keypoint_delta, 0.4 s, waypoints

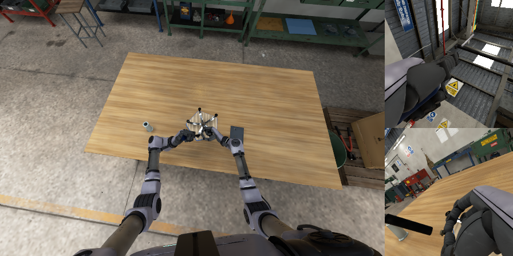R 57 778 256, -92 40 -5, -8 -6 100, 0, tips 15 40 108, 21 51 110, 5 45 63, -12 43 56, -28 41 51. L 6 590 151, 78 -34 -53, -22 63 -74, 0, tips 66 -94 79, 21 -43 75, 5 -41 74, -11 -38 72, -28 -44 73. Base. Camera 890, 0 93 36, 100 0 0

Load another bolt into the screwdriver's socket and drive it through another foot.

R487492530526513437517520435t501505498i499493495m500500500r500500501l500499501 L500499500500501500500501500t498499500i500500496m500499496r500498496l500499499 B500500500
